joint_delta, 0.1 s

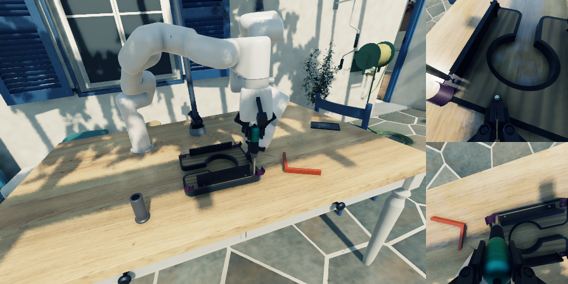R joints 32 39 15 67 -9 76 63, 543 101 211, 0 0 -100, -29 -96 0, 36. L joints 22 7 -3 146 85 31 -134, 439 137 54, 16 -60 -79, -97 -26 0, 2. Camera 1072 -184 487, -86 22 -46, 29 95 -8

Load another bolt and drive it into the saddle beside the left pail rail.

R501501500487500512498464 L501498500500494499509498
